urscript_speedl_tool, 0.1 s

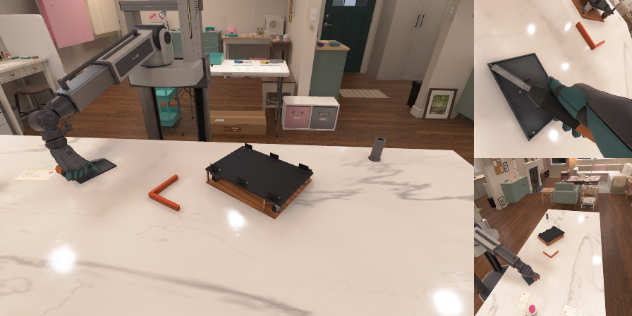R -615 564 796, -37 93 3, 89 36 -27, 0, tips 65 96 79, 21 41 87, 5 33 79, -11 32 74, -28 39 72. Base. Camera 573, 0 52 86, 100 1 0

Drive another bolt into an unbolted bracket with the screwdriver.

speedl(in_tool([0.015, 0.000, 0.010, 0.00, 0.00, 0.00]), a=5)
rq_move(255)
set_thumb([0.000, 0.000, 0.000])
set_index([0.000, 0.000, 0.000])
set_middle([0.000, 0.000, 0.000])
set_ring([0.000, 0.000, 0.000])
set_little([0.000, 0.000, 0.000])
set_base([0.000, 0.000, 0.00])
